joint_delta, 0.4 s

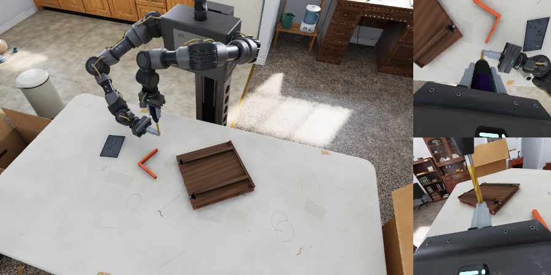R joints 62 37 -111 93 16 33 -122, 471 -34 127, 0 100 -6, 100 0 0, 0. L joints 114 -5 -108 94 -69 23 9, 473 -26 271, 0 1 -100, -1 -100 -1, 33. Torso joints 746. Base. Camera 1174 589 1166, -58 -28 -76, -45 89 1

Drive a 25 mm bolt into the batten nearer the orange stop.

R500501500501501502500500 L502502502501499503500467 B500500500
